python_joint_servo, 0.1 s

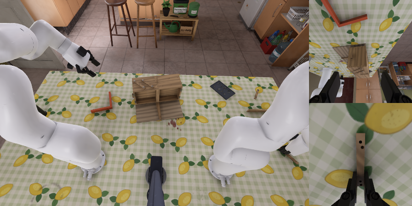R joints -9 13 -62 150 26 26 49, 155 -683 26, 0 0 -100, -60 80 0, 12. L joints 7 -4 -27 120 32 78 60, 479 353 255, 0 -57 -82, 100 0 0, 75. Camera -89 3 796, 55 2 -83, 4 -100 0
right.servo_j([-0.150, 0.225, -1.089, 2.615, 0.459, 0.462, 0.860])
right.gripper.move(0.012)
left.servo_j([0.122, -0.062, -0.464, 2.090, 0.556, 1.365, 1.045])
left.gripper.move(0.075)

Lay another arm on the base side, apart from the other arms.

right.servo_j([-0.113, 0.204, -1.135, 2.614, 0.414, 0.474, 0.891])
right.gripper.move(0.000)
left.servo_j([0.125, -0.060, -0.463, 2.092, 0.574, 1.371, 1.031])
